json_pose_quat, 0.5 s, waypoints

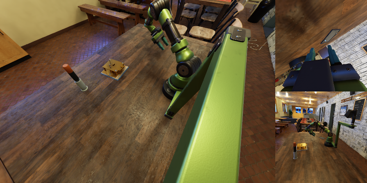R 236 -318 92, -78 -6 -63, -23 -91 36, 44. Camera 19 441 534, 30 -46 -83, -84 -55 0
{"arm": {"position": [0.236, -0.318, 0.092], "rotation": [0.118, 0.883, -0.183, -0.415], "gripper": 0.044}}

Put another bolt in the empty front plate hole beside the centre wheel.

{"arm": {"position": [0.101, -0.353, 0.051], "rotation": [-0.085, 0.856, -0.154, -0.486]}}
